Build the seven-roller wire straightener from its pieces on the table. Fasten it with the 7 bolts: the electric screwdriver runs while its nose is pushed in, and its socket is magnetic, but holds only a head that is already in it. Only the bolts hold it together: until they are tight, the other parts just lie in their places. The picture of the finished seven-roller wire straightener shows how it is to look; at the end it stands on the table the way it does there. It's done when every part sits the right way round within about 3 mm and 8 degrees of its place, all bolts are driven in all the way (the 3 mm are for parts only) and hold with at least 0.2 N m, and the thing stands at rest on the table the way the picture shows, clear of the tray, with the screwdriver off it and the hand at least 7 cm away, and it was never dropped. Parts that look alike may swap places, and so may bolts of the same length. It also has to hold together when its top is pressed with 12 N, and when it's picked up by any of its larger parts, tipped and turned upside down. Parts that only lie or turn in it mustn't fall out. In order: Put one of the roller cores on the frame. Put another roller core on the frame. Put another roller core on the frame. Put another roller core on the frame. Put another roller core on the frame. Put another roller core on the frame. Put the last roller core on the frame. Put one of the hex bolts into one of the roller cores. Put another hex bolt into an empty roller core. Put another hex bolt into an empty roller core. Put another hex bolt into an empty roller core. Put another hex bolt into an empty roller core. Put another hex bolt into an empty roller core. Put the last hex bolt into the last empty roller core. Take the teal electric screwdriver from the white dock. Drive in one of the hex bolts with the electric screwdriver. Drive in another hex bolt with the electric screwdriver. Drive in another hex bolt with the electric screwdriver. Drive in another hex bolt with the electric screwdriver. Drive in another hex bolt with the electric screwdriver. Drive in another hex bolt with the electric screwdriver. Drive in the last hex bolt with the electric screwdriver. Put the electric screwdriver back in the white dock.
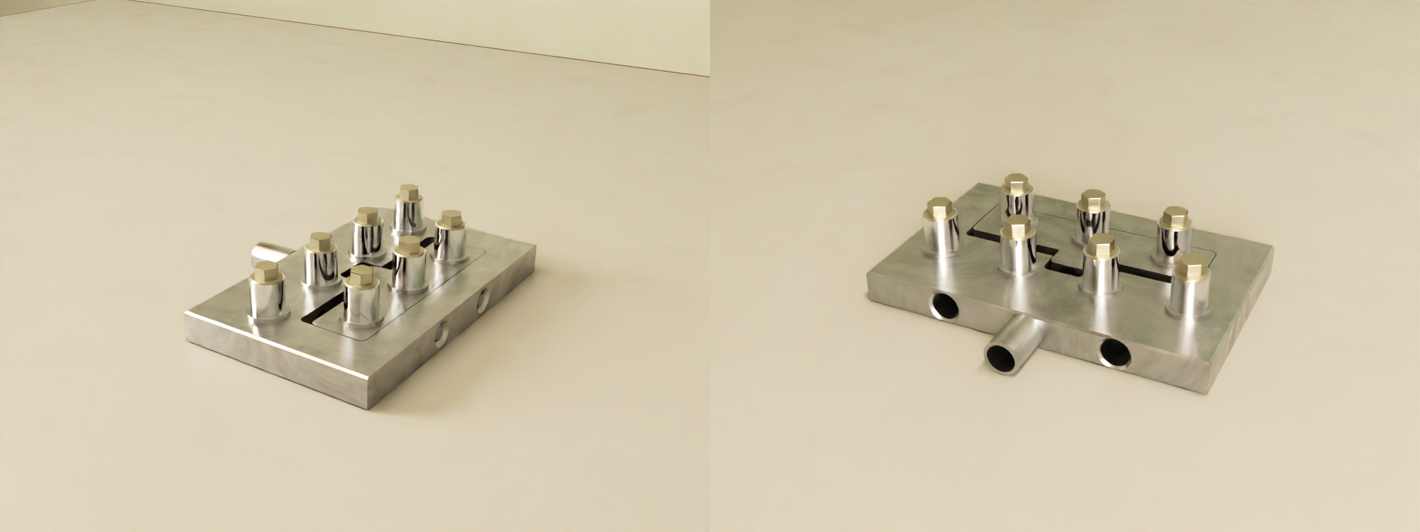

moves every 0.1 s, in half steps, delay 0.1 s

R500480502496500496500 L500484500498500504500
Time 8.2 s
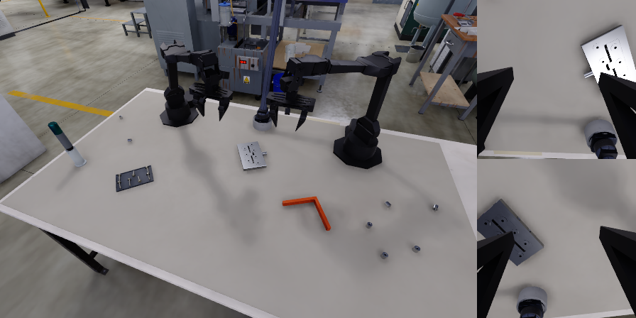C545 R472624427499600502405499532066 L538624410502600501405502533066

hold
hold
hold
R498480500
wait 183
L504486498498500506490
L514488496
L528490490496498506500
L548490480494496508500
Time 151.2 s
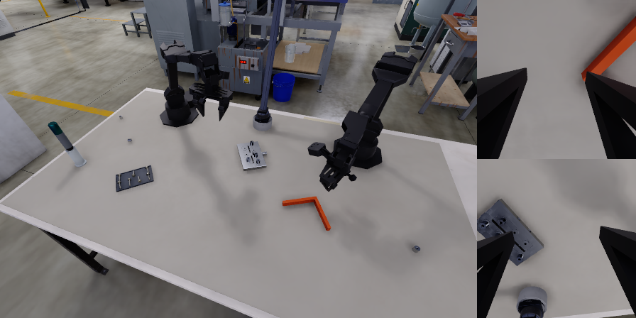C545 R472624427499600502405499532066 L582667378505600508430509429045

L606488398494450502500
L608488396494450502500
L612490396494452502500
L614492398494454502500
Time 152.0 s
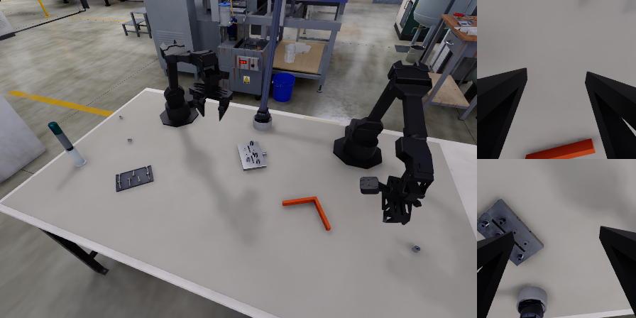C545 R472624427499600502405499532066 L616668349500600507472507404045

L612508402488466500500
L602508410488470500500
L584508424488478500500
L564508436490482500500
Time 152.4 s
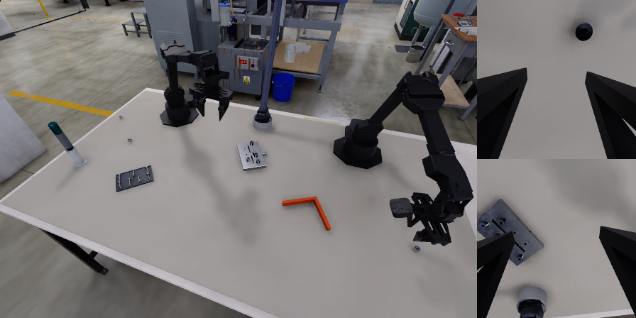C545 R472624427499600502405499532066 L632672336499600504489504401045

L542506456
L522506472
L510500484494496500500
hold
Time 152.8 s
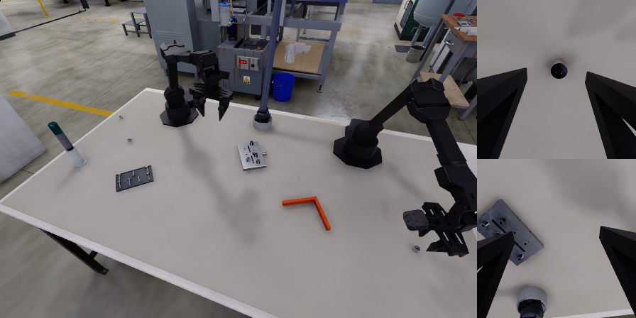C545 R472624427499600502405499532066 L639675331499600503495503400045

hold
hold
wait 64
L502488492496498500485
L498498494
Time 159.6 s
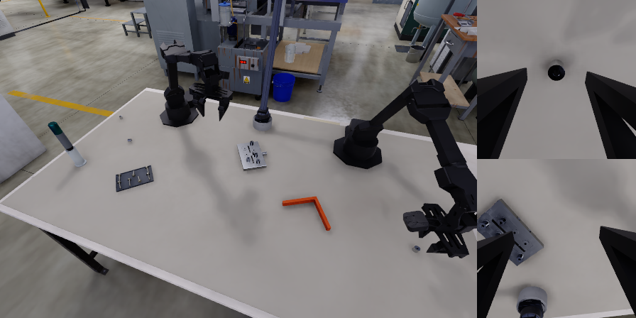C545 R472624427499600502405499532066 L639676330499600502495502400045

L494508496498500500500
L490522498
L488532500
L488532500
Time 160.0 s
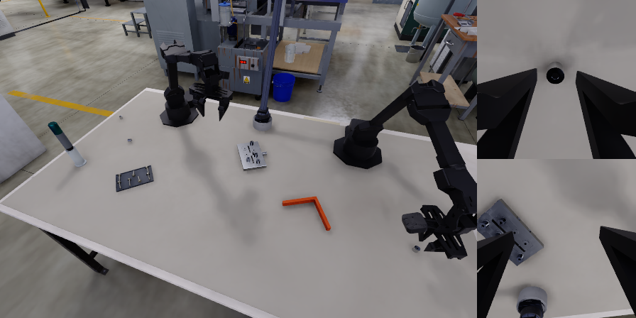C545 R472624427499600502405499532066 L639678330499600502495502400030

L490526498
L494516498
hold
hold
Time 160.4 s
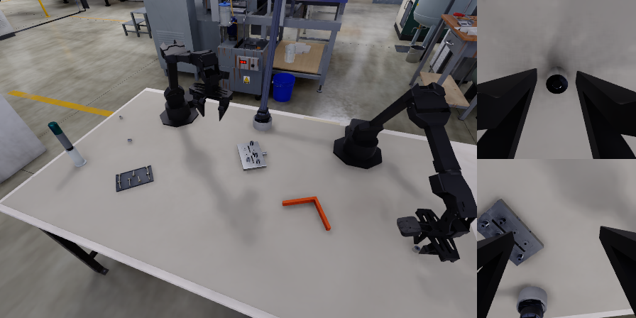C545 R472624427499600502405499532066 L638683330499600502495502400030

hold
L496494496498500500470
hold
hold
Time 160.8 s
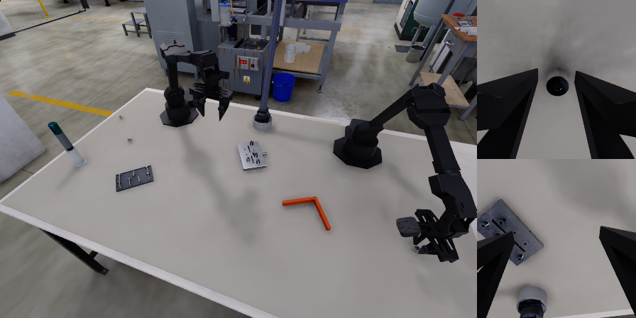C545 R472624427499600502405499532066 L638684330499600502495502400024

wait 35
L496482492496500500500
L496466486492500500500
L496452482490502500500
L494444482
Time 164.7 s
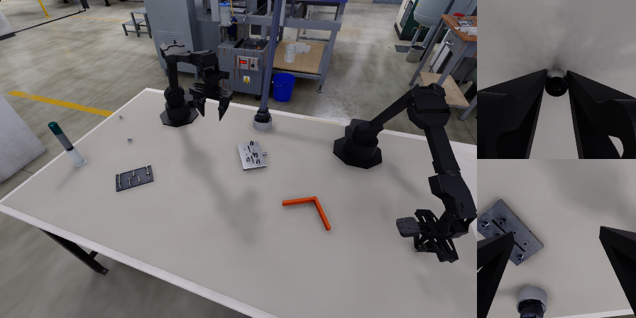C545 R472624427499600502405499532066 L638684331499600503495503400015

L490438486
L482438498492504500500
L468440516494508500500
L452442536498512500500
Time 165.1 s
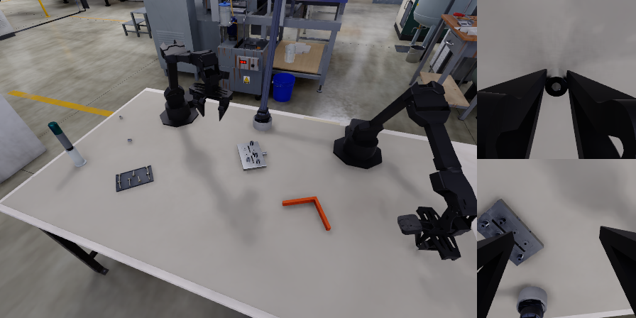C545 R472624427499600502405499532066 L637680331499600503494503400015

L432444554498516500500
L416444568498522500500
L402446578498526500500
L396450584498530500500
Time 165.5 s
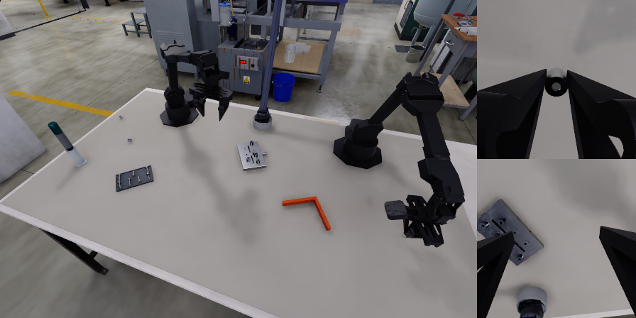C545 R472624427499600502405499532066 L628676340499600505486505401015

L392456588496532500500
L392458590496534500500
L392458592496536500500
L394460592498538500500
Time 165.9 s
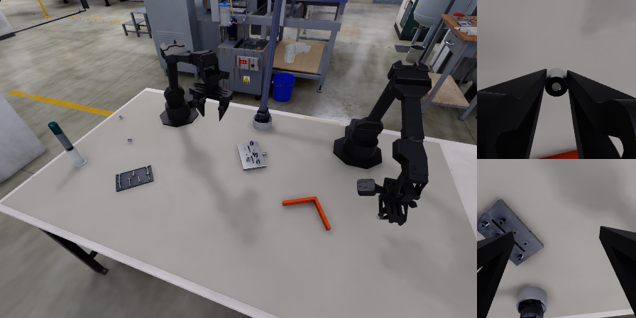C545 R472624427499600502405499532066 L611671354501600507469506405015

L394464594498540500500
L396470596500542500500
L394474596500544500500
L394478594500546502500
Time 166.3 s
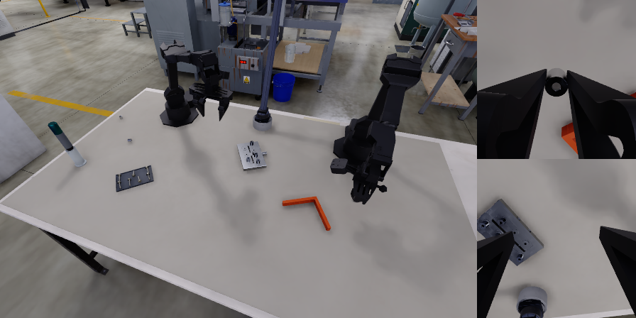C545 R472624427499600502405499532066 L593668371504600508447509416015

L392476592498546502500
L388472588496548504500
L386472588494548504500
L388480590496548504500
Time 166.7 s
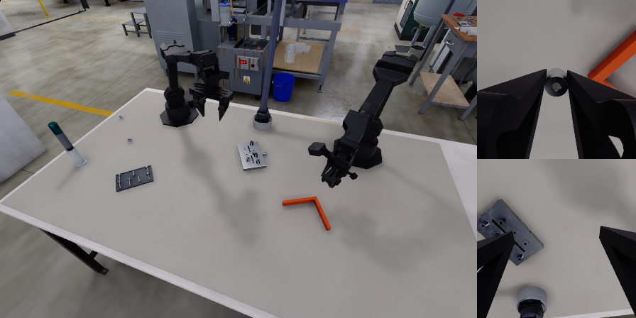C545 R472624427499600502405499532066 L579667383506600508429510430015

L388486592498548502500
L388488590498546504500
L388490592498546504500
L386488594498544504500
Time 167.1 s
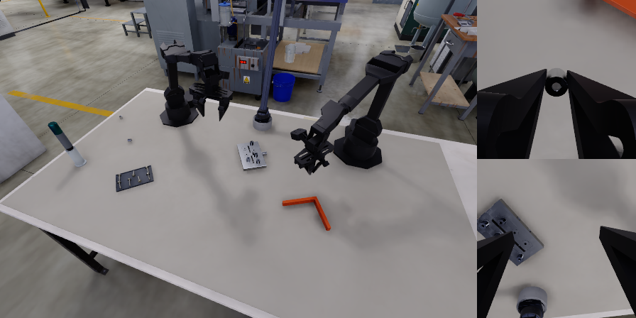C545 R472624427499600502405499532066 L563667398508599507414510451015

L384486594496542506500
L384486594496540506500
L384490594498538508500
L384492594498538508500
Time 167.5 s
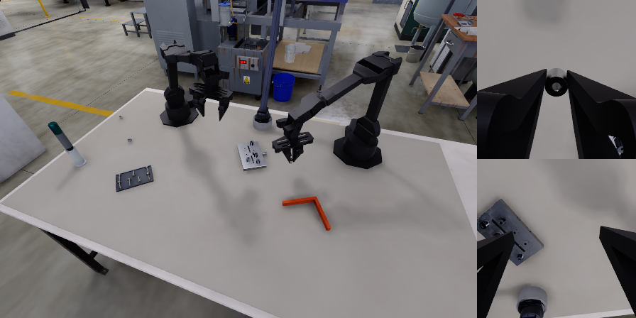C545 R472624427499600502405499532066 L547667413508600504405509472015

L384496594498534508500
L384500594498534508500
L386504592498530510500
L390508588498528512500
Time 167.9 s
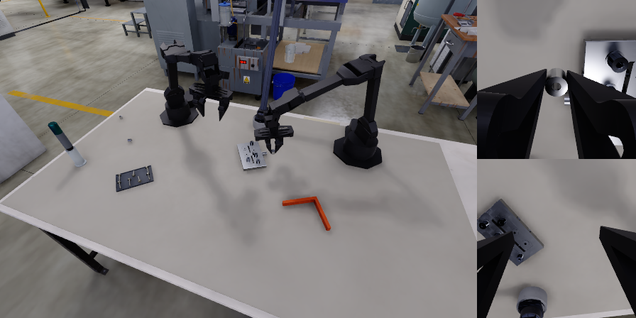C545 R472624427499600502405499532066 L530668427507600502401507490015

L400510582498524512500
L414512570498520512500
L430514556498514512500
L448512536
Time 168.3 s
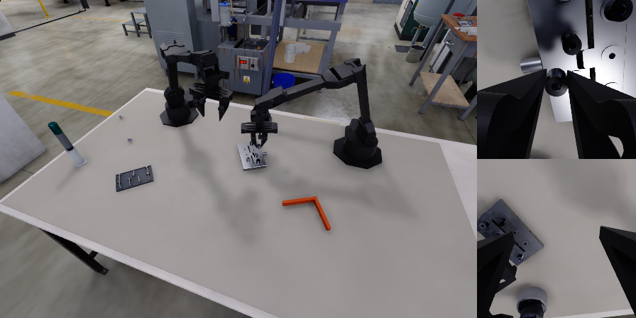C545 R472624427499600502405499532066 L517673440504600501400504503015

L466512522500504508500
L482510510500502504500
L492506506
L494498504
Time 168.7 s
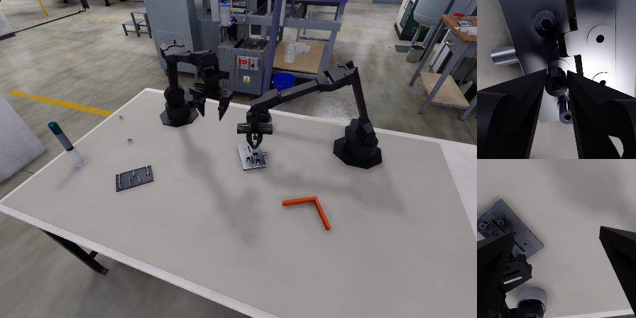C545 R472624427499600502405499532066 L514677443503600501400503505015

L494494504
hold
hold
hold
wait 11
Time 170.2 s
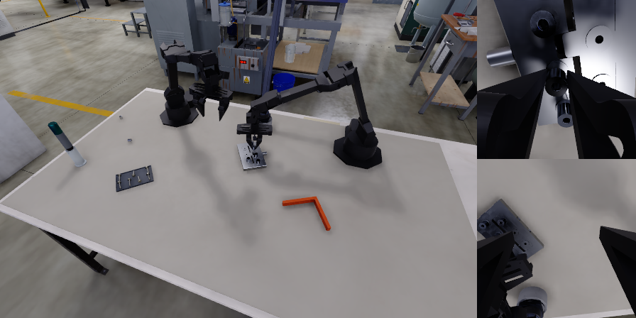C545 R472624427499600502405499532066 L513678443503600501400503505015

L496496500
L496502496
L496504494
L498502494
L498500494
L498498494
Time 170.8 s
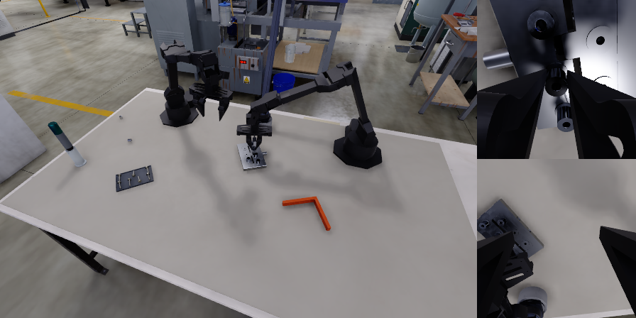C545 R472624427499600502405499532066 L513679443503600501400503506015

hold
L498494494500500502514
L498494494500500502511
hold
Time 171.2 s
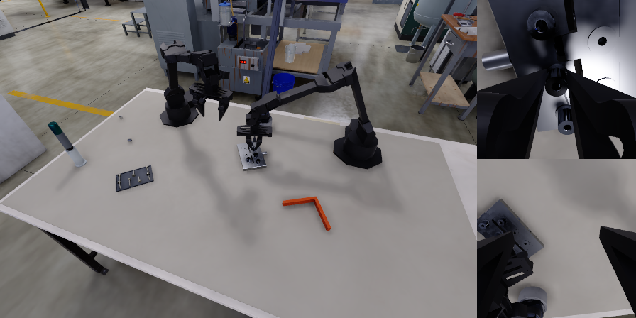C545 R472624427499600502405499532066 L513680443503600501400503506016

hold
hold
hold
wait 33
R492482502494502498490 L492480494500500506500
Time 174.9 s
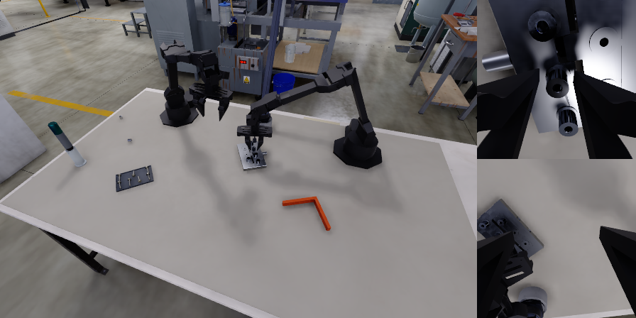C545 R472624427499600502405499532066 L513680443503600501400503506026

R482480506494504498500 L486464494500500510500
R464484512494508500500 L484450494
R442482520492514500500 L484442494500500512500
R416488524490520502500 L488436494500502512500
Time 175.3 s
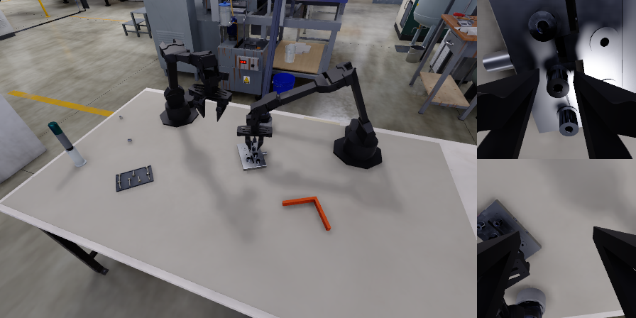C545 R470626428498600503406497533056 L514680443503600501400503506026

R394496528488524502500 L496434492502506510500
R378504534486528502500 L504436490502514510540
R370510538484530502500 L508438486502522512500
R366518540484532504500 L514442484504530514500
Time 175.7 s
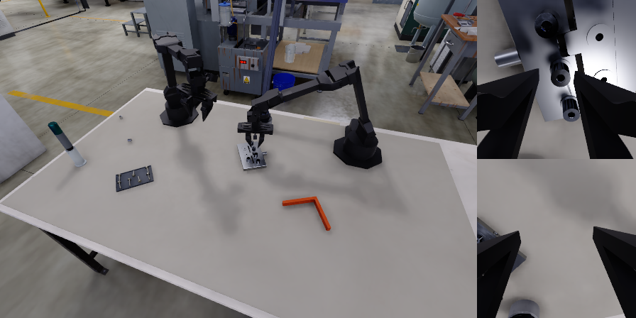C545 R455628433496600500410496544056 L514675442502600501401502511031

R368524542482534504500 L520446484504536516500
R368530542482534504500 L524450482504540516500
R368534542482536504500 L526450482502542518500
R368538538482536504500 L528452482502544518500
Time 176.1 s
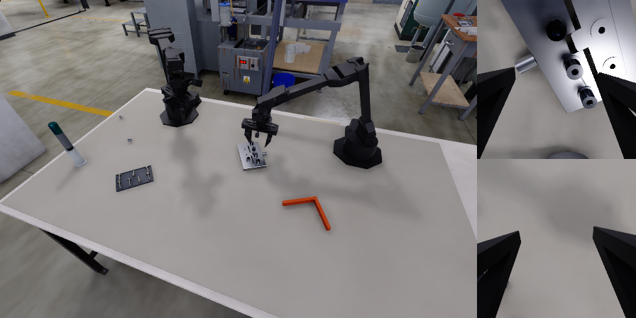C545 R435634439492600494419497559056 L518671440498600504405497532066

R370542534482540506500 L530454482502544518500
R370544530482540506500 L530456484502544518500
R370544528482542506500 L530458482500544518500
R366544526484544506500 L530460482500544518500
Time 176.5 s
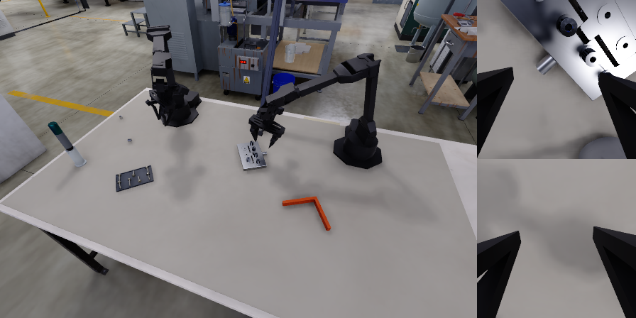C545 R415642444487599489433499574056 L523668438494600506417491555066

R366544524486546508500 L532462480498546518500
R366548524488546508500 L532464480498546518500
R368558526492544508500 L532466480498546518500
R372564532494544508500 L532468480498544518500
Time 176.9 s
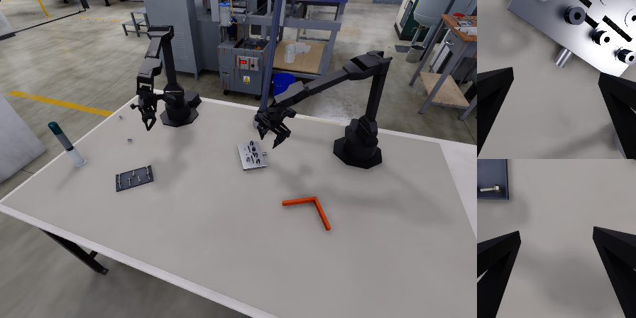C545 R395651448481597488453502588056 L529665436489599508435487575066

R376568540496544506500 L532470482496544518500
R382572546500542506500 L532470480496542518500
R386572550500542504500 L532470480494542518500
R394572552502540504500 L532470480494542520500
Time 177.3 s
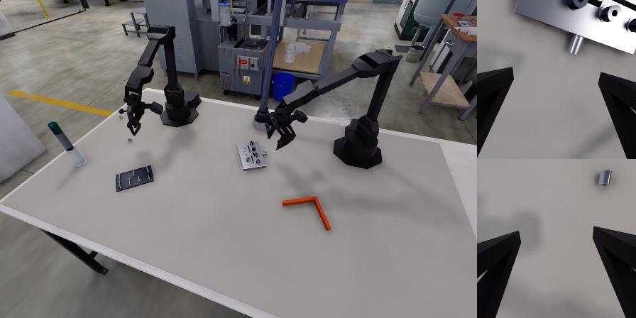C545 R376662454476597492474501597056 L534664434485598510458485589066

R406570552502536502500 L532470480492544520500
R424562546502530502500 L532474480492544520500
R442552536500522500500 L532476480492542518500
R460540524500516500500 L532480480490542518500
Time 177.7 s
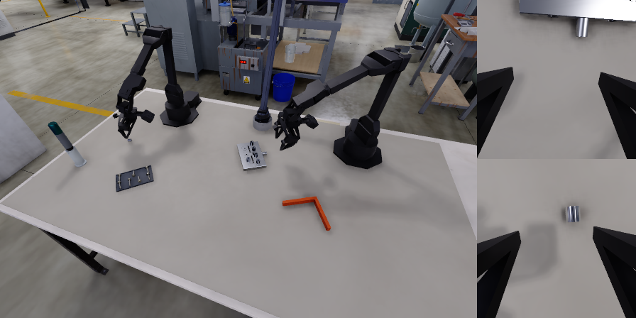C545 R362673462474597499493500600056 L540662431481597511484486598066

R474526514 L534480480490542518500
R486516506 L536482480488542518500
R492506502 L534482478488540518500
R494502502498502502500 L532482478488536518500
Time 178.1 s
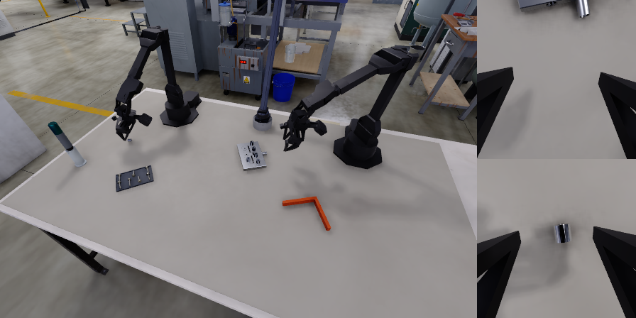C545 R359678464475597500498499600056 L545661428477597512509490599066

L526484482490532516500
L520484486492524514500
L514486490494518512500
R496496500 L508486492494510510500
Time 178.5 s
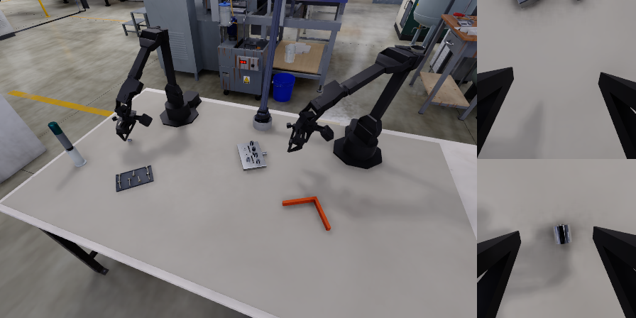C545 R359678464474597500498500600056 L550661426473596512528496596066

hold
hold
hold
hold
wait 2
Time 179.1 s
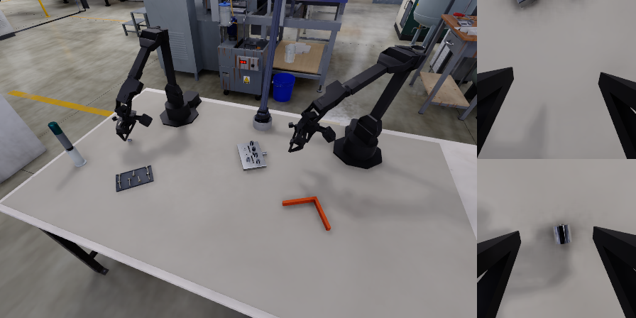C545 R359678464475597500498500600056 L551661426472595511531498595066

hold
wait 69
R494494498498500502474
R492490494500500500500
R492488490500500496500
